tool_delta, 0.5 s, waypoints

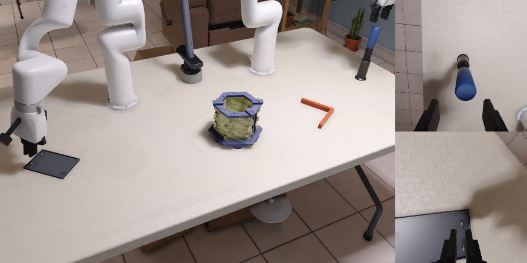R -522 739 863, -21 97 -10, -91 -15 40, 11. L 733 528 1437, 0 100 0, -86 0 -51, 56. Camera 1572, 0 62 79, 100 0 0

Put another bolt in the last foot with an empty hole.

R507503533500505496500 L500500500
